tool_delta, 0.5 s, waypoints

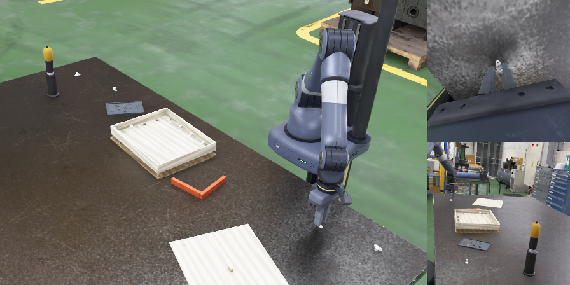R 383 1036 1224, 0 100 0, -73 0 -68, 16. Base. Camera 1062, 3 54 84, 100 -5 0

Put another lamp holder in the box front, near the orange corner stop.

R500500510500500500497 B500500500
